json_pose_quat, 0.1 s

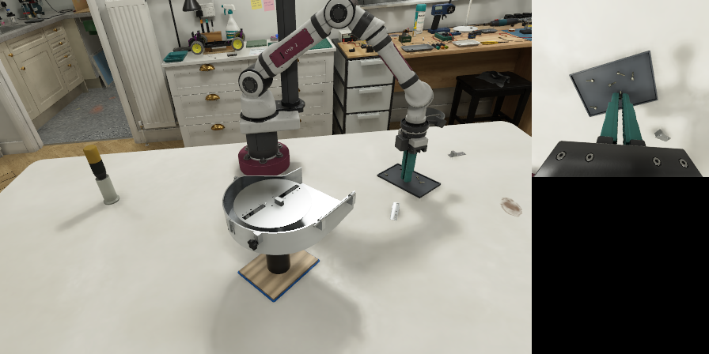R 169 410 25, 0 0 -100, 98 22 0, 6. Camera 993 50 613, -83 -4 -56, 1 100 -9
{"arm": {"position": [0.169, 0.410, 0.025], "rotation": [0.001, 0.625, 0.781, 0.002], "gripper": 0.006}}

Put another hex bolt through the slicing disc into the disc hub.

{"arm": {"position": [0.168, 0.410, 0.022], "rotation": [0.001, 0.675, 0.738, 0.002], "gripper": 0.000}}
